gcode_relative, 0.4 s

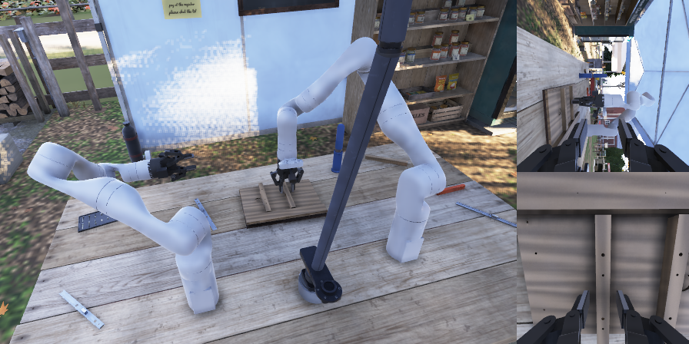R 446 -57 814, 0 0 -100, 7 100 0, 38. L 533 312 953, 0 -100 1, 0 1 100, 44. Camera -545 268 1596, 81 -17 -56, -24 -97 -5

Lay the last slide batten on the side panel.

T1 G91 G1 X-11.4 Y-31.8 Z58.4 A0.0 B0.1 C-6.6 S37.7
